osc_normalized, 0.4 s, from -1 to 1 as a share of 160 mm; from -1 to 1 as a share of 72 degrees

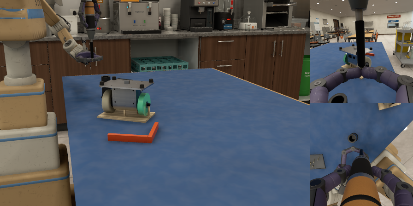R 299 -55 1077, 0 0 -100, -79 -62 0, 30, tips 0 -24 146, 0 23 146. L 301 -60 928, 17 -99 0, -99 -17 0, 0, tips 0 8 129, 0 -6 130. Base. Camera 155 -1482 1139, 27 92 -27, 96 -28 0

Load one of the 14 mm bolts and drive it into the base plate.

[-0.001, 0.000, 0.000, 0.002, 0.001, 0.227, 0.76, 0.000, 0.000, 0.000, 0.000, 0.000, 0.000, 0.000, 0.000, 0.000, 0.000, 0.000, 0.000, 1.00, 0.000, 0.000, 0.000, 0.000, 0.000, 0.000, 0.000, 0.000, 0.000]
